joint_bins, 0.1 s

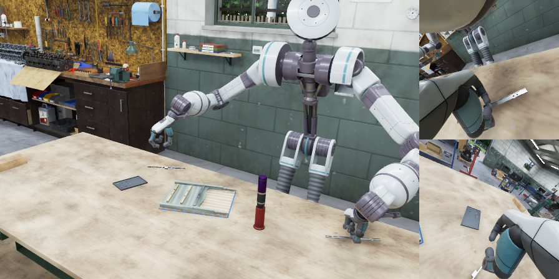R joints -8 53 22 118 30 -74 47, 499 -602 904, 0 0 -100, 82 -58 0, 7, tips 24 38 133, 26 78 135, 8 54 92. L joints 52 51 -47 75 93 -105 -126, 552 424 775, -6 -3 -100, 79 61 -7, 0, tips 23 -44 133, 27 -70 136, 9 -56 79. Torso joints 527. Base. Camera 1919 647 1608, -79 -52 -33, -56 83 3

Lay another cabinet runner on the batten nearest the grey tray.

128 128 128 128 128 128 128 16 128 128 128 128 128 128 128 128 128 126 129 130 136 131 129 139 0 128 128 128 128 128 128 128 128 128 128 128 128 128
